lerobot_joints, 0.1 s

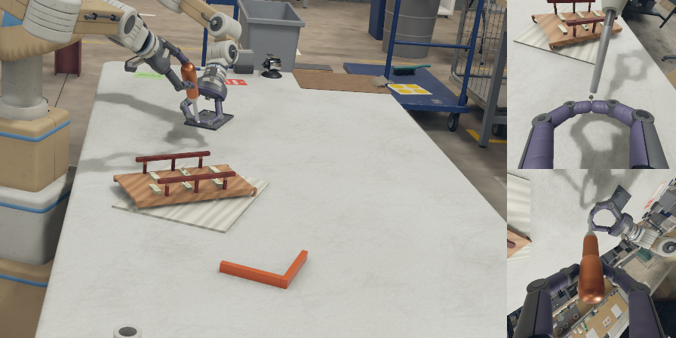R joints 80 29 -97 114 -23 -28 49, 424 31 221, 41 72 -55, -38 69 62, 29, tips 0 -24 145, 0 22 146. L joints 55 39 -72 71 -54 22 130, 415 153 61, 0 -76 -65, -96 -18 21, 0, tips 0 7 128, 0 -6 129. Torso joints 521. Base. Camera 1027 -1787 739, -21 91 -36, 96 26 9
{"right_j1.pos": 80.0, "right_j2.pos": 28.6, "right_j3.pos": -97.2, "right_j4.pos": 113.8, "right_j5.pos": -23.2, "right_j6.pos": -28.2, "right_j7.pos": 49.2, "right_grip.pos": 23, "right_thumb_x.pos": 0.0, "right_thumb_y.pos": -23.7, "right_thumb_z.pos": 145.2, "right_index_x.pos": 0.0, "right_index_y.pos": 21.7, "right_index_z.pos": 145.7, "left_j1.pos": 54.5, "left_j2.pos": 38.9, "left_j3.pos": -71.7, "left_j4.pos": 71.4, "left_j5.pos": -54.4, "left_j6.pos": 21.8, "left_j7.pos": 130.0, "left_grip.pos": 0, "left_thumb_x.pos": 0.0, "left_thumb_y.pos": 6.8, "left_thumb_z.pos": 128.5, "left_index_x.pos": 0.0, "left_index_y.pos": -6.5, "left_index_z.pos": 129.0, "t1.pos": 521.1, "forward.pos": 0.0, "left.pos": 0.0, "turn_left.pos": 0.0}

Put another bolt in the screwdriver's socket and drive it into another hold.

{"right_j1.pos": 80.0, "right_j2.pos": 28.7, "right_j3.pos": -97.1, "right_j4.pos": 113.9, "right_j5.pos": -23.1, "right_j6.pos": -28.1, "right_j7.pos": 49.2, "right_grip.pos": 11, "right_thumb_x.pos": 0.0, "right_thumb_y.pos": 0.0, "right_thumb_z.pos": 135.3, "right_index_x.pos": 0.0, "right_index_y.pos": -11.2, "right_index_z.pos": 130.4, "left_j1.pos": 54.7, "left_j2.pos": 38.8, "left_j3.pos": -71.3, "left_j4.pos": 72.2, "left_j5.pos": -54.6, "left_j6.pos": 21.3, "left_j7.pos": 130.7, "left_grip.pos": 0, "left_thumb_x.pos": 0.0, "left_thumb_y.pos": 1.9, "left_thumb_z.pos": 125.7, "left_index_x.pos": 0.0, "left_index_y.pos": 4.5, "left_index_z.pos": 119.9, "t1.pos": 521.1, "forward.pos": 0.0, "left.pos": 0.1, "turn_left.pos": 0.0}
